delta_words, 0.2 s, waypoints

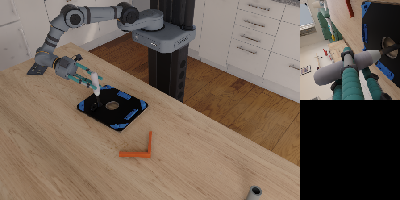R -250 737 1006, 89 28 -37, -42 83 -36, 45. Base. Camera 1651, 0 64 77, 100 0 0

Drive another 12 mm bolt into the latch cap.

R right 1 down 7 tipleft 1 close 14 B500500500
